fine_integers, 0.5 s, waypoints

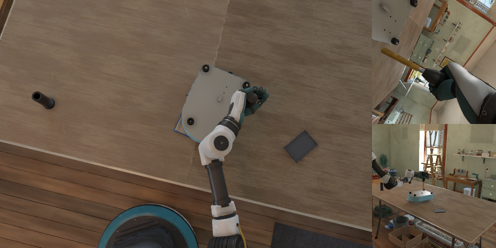R 492 -621 300, -1 -98 -21, 100 -1 0, 0, tips 16 43 122, 21 49 125, 5 45 122, -13 47 121, -27 58 109. Base. Camera 307 -311 1259, 18 -6 -98, -30 -95 0
49158,-62133,29980,13714,13560,-11148,0,1571,4260,12214,2124,4906,12479,466,4466,12247,-1257,4675,12134,-2722,5805,10871,0,0,0

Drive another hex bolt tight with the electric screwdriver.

49258,-62267,28983,13792,13577,-11141,0,2456,6095,11487,1923,2515,11158,432,4211,12065,-1257,4737,12110,-2720,5787,10864,-4,5,-3
